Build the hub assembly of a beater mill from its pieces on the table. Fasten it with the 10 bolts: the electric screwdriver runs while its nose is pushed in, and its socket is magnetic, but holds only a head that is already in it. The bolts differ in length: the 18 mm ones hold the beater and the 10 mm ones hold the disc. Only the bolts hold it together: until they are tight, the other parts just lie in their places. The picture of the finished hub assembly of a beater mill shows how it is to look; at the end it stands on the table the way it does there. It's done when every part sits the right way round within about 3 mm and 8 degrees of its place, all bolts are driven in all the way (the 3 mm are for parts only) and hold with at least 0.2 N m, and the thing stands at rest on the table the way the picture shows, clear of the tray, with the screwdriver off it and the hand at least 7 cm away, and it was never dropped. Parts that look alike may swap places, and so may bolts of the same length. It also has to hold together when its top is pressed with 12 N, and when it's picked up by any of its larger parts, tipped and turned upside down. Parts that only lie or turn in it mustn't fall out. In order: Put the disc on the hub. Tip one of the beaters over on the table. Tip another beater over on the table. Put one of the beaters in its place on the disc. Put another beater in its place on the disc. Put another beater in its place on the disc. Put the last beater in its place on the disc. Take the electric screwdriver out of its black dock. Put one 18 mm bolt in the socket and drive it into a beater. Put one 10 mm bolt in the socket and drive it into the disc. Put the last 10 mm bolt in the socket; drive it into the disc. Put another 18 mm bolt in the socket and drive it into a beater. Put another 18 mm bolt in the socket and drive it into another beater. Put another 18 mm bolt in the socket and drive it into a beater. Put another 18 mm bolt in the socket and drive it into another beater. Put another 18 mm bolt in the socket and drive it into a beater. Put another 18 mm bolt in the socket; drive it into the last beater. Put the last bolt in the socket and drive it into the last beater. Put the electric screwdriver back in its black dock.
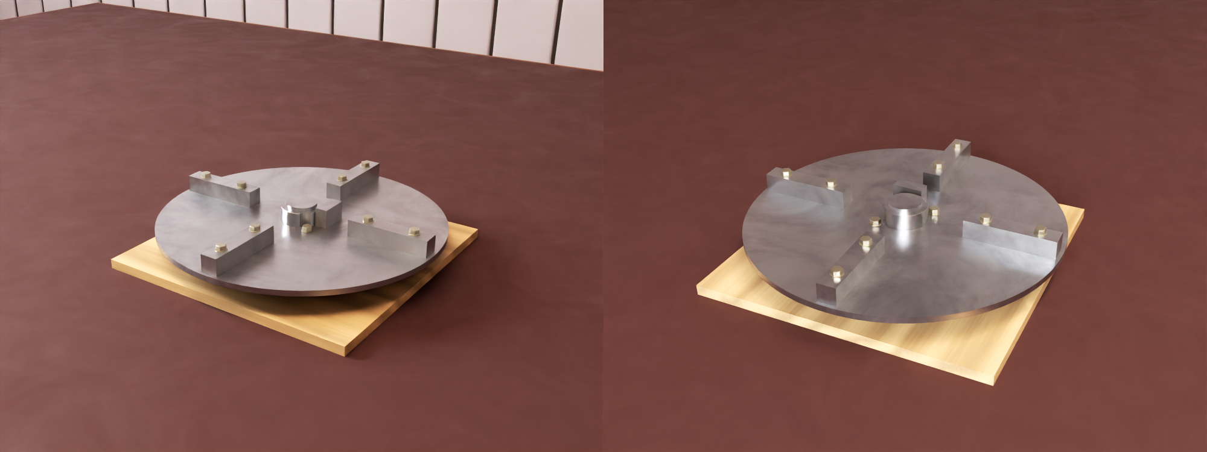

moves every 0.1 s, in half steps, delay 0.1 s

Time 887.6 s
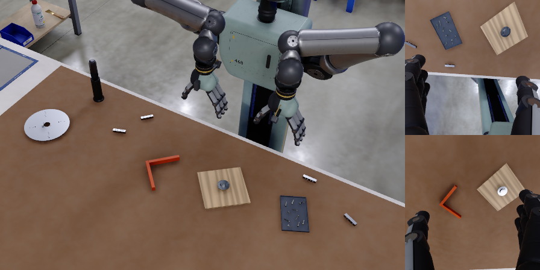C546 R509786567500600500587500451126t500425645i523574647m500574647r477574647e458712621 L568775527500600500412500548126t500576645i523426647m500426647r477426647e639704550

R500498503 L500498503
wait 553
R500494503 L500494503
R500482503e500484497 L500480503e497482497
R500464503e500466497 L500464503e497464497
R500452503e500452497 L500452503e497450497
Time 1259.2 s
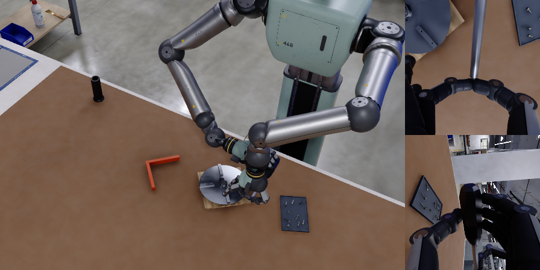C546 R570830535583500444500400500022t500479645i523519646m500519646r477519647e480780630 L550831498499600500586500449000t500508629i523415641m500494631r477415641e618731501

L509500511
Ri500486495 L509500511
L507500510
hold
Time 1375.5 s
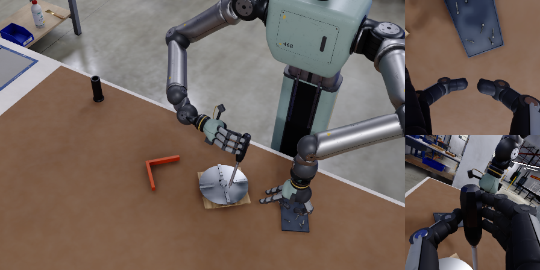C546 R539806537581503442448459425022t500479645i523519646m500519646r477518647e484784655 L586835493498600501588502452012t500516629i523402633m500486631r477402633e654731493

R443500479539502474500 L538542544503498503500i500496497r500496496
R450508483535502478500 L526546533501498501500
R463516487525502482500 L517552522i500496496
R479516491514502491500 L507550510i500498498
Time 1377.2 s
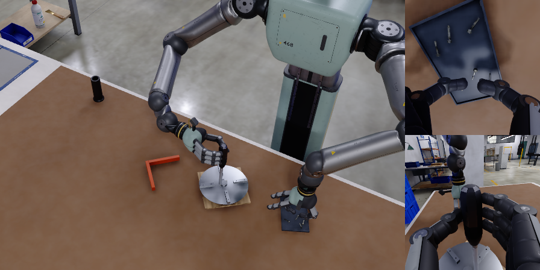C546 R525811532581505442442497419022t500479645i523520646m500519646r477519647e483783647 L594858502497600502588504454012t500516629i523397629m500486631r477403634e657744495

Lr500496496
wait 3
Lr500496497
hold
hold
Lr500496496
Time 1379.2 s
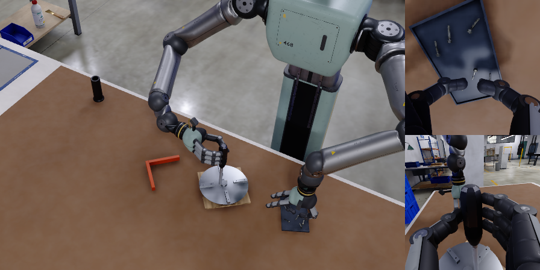C546 R525811532581505442442497419022t500479645i523520646m500519646r477519647e483783647 L594858502497600502588504454012t500516629i523397629m500486631r477397629e657744495

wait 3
R504498501
R509502505
R510506507
R507508504 L501498501
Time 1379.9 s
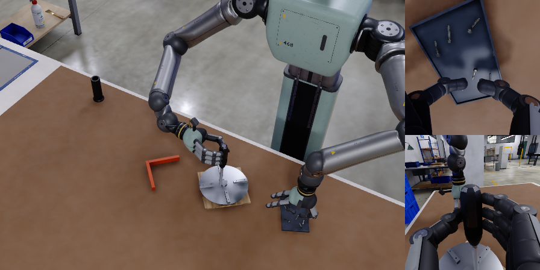C546 R526812532581505442442497419022t500479645i523520646m500519646r477519647e484783648 L594858502497600502588504454012t500516629i523397629m500486631r477397629e657744495

R504508501
R501508501
R501508501
R503506503
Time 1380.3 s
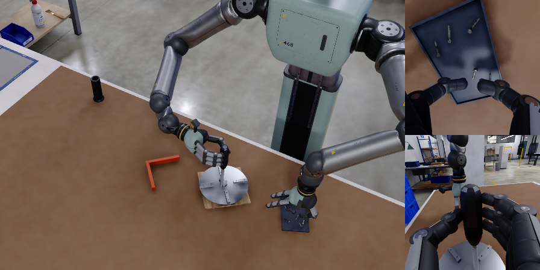C546 R526814532581505442442497419022t500479645i523520646m500519646r477519647e484784647 L594858502497600502588504454012t500516629i523397629m500486631r477397629e657744495

R503506503
R503508503
R503508500
R503508500
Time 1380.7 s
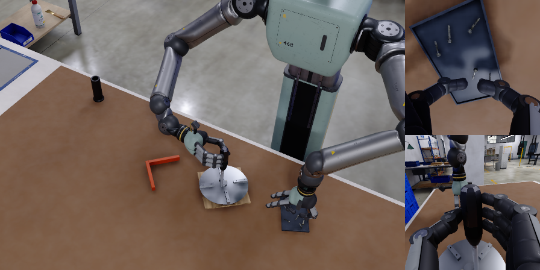C546 R526816532581505442442497419022t500479645i523520646m500519646r477519647e484784647 L594858502497600502588504454012t500516629i523397629m500486631r477397629e657744495

R501510501
hold
hold
R503506503
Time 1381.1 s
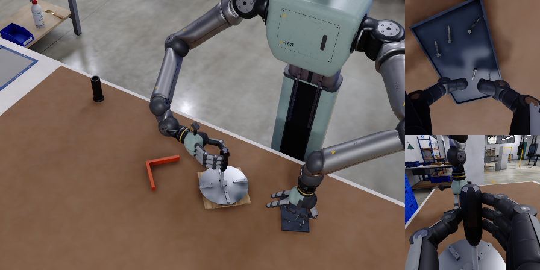C546 R526817532581504442442497419022t500479645i523520646m500519646r477519647e484785646 L594858502497600502588504454012t500516629i523397629m500486631r477397629e657744495

R503508503
hold
hold
hold
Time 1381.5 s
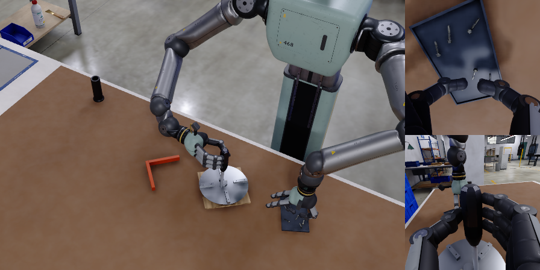C546 R526817532581504442442497419022t500479645i523520646m500519646r477519647e484785646 L594858502497600502588504454012t500516629i523397629m500486631r477397629e657744495

R500508503
hold
hold
hold
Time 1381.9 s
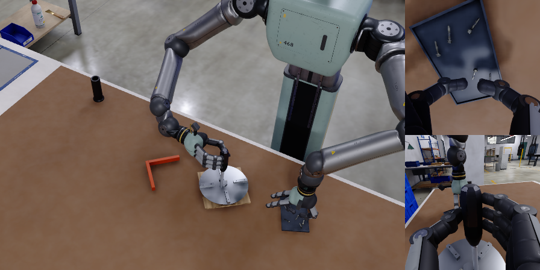C546 R526817532581504442442497419022t500479645i523520646m500519646r477519647e484785646 L594858502497600502588504454012t500516629i523397629m500486631r477397629e657744495

hold
hold
R502508504
hold
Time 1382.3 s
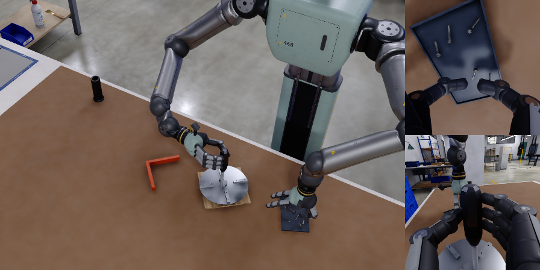C546 R526817532581504442442497419022t500479645i523520646m500519646r477519647e484785646 L594858502497600502588504454012t500516629i523397629m500486631r477397629e657744495

hold
R501506501
hold
Re528534488
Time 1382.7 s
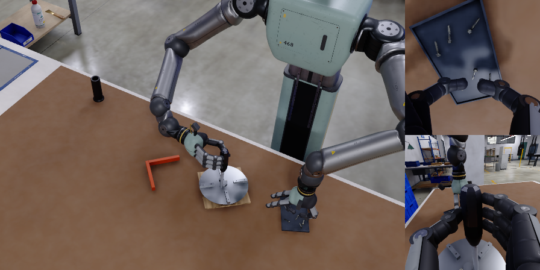C546 R526818532581504442442497419022t500479645i523520646m500519646r477519647e485785646 L594858502497600502588504454012t500516629i523397629m500486631r477397629e657744495

R500508503
hold
hold
hold
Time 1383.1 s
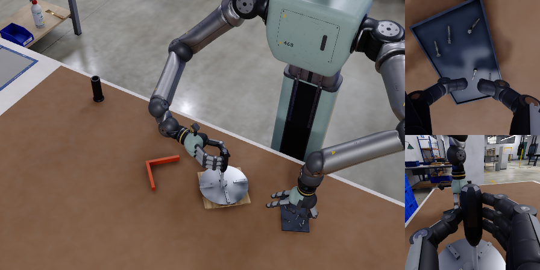C546 R526818532581504442442497419022t500479645i523520646m500519646r477519647e488789645 L594858502497600502588504454012t500516629i523397629m500486631r477397629e657744495

hold
R502508504
hold
hold
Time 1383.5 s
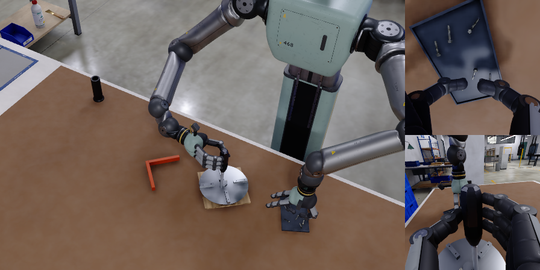C546 R526818532581504442442497418022t500479645i523520646m500519646r477519647e488789645 L594858502497600502588504454012t500516629i523397629m500486631r477397629e657744495

hold
Rt500526488
R501508501t500524490i500482493m500483494r500482493
Rm500484494
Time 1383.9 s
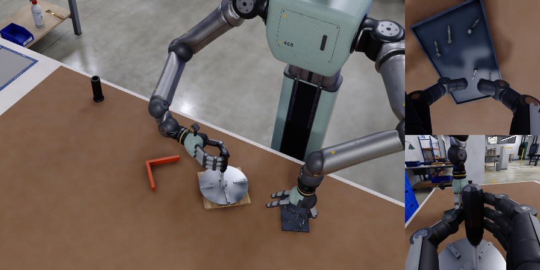C546 R526818532582504442442497418022t500480644i523521647m500521647r477520647e488789644 L594858502497600502588504454012t500516629i523397629m500486631r477397629e657744495

hold
Rt500525489
Rt500526488m500486495r500484494
Ri500484494
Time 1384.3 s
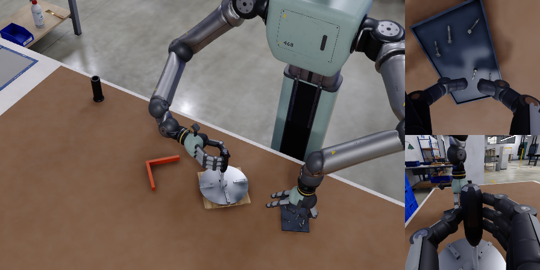C546 R526818532581504442442497418022t500479645i523520647m500520646r477519647e488789645 L594858502497600502588504454012t500516629i523397629m500486631r477397629e657744495

Lm500501500
L501502501t500497500m500504500
L501506501t500499499i500502502m500503498r500502502
L503510503t500498499i500505504r500504504
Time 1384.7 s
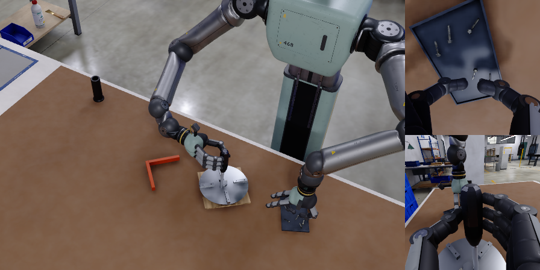C546 R526818532581504442442497418022t500479645i523520646m500520646r477519647e488789645 L594858502497600502588504454010t500515629i523397629m500488631r477397629e657744495

Rr500484495 L504516501i500506505m500502499r500505504
L504518501500502500500t500499500m500501500r500503502
L501516501i500503503
L500510500t500499500r500498498
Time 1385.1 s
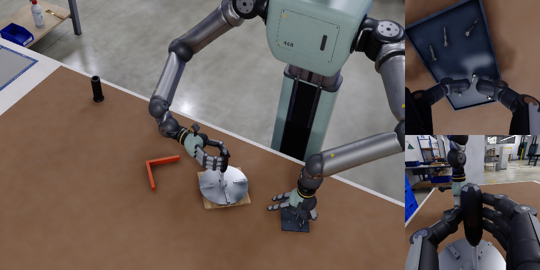C546 R526818532581504442442497418022t500479645i523520646m500520646r477519647e488789645 L594861502497600502588504453006t500514628i523403633m500490630r477404635e656746495

L501506501i500502502r500497497
L501504501t500499500i500499499m500501500
hold
L501500501
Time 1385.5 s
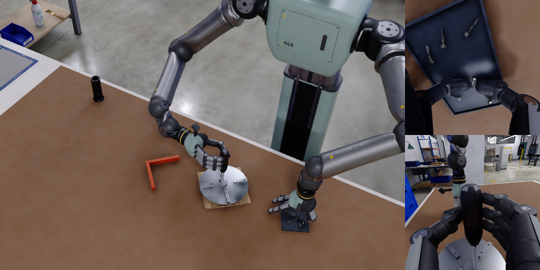C546 R526818532581504442442496418022t500479645i523520646m500520646r477519647e488789645 L594863502497600502588503453005t500513628i523404635m500490630r477406636e656747496

Lt500500501i500492493m500499501r500491492
Li500492493
Lt500500501e526540511
Li500497497r500493494
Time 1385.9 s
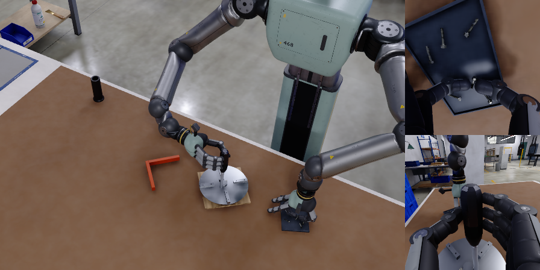C546 R526818532581504442442496418022t500479645i523520646m500520646r477519647e488789645 L594863502497600502588503453005t500512628i523400632m500490630r477404635e656747496

Lr500493494
Lt500498501m500503500r500496496
Lt500496500m500505500
R500508503
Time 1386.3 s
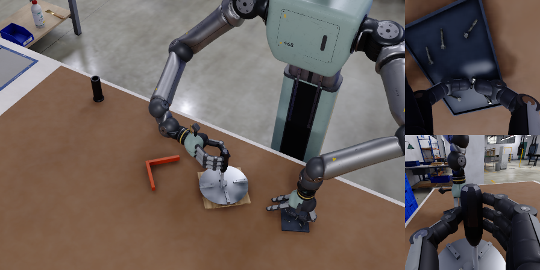C546 R526818532581504442442496419022t500479645i523520646m500520646r477519647e488789645 L594863502497600502588504453004t500511628i523400632m500490630r477398629e659752497

Lt500496500m500504500
Lt500501500m500501499
Rt500526489 Lt500499499i500499499m500504498r500502502
Li500502502m500504497r500505504
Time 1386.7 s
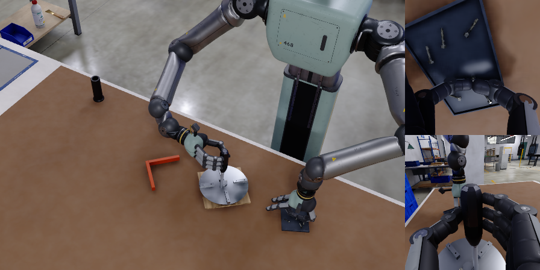C546 R526818532581504442442496418022t500479645i523520646m500520646r477519647e488789645 L594863502497600502588504453000t500509629i523400632m500494631r477398629e659752497

Lt500498499i500504503m500504498r500506505
Li500504503r500506505
Li500504503r500506505
Li500505504r500507505
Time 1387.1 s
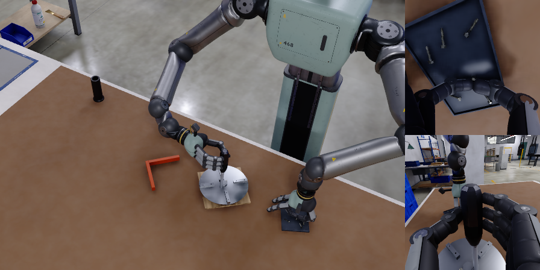C546 R526818532581504442442496418022t500479645i523520646m500520646r477519647e488789645 L594863502497600502588504453000t500509628i523404635m500494630r477403633e659752497

Li500505504r500507504e519536512
Li500503502r500507504
Li500500499r500506504
L503498500r500504503
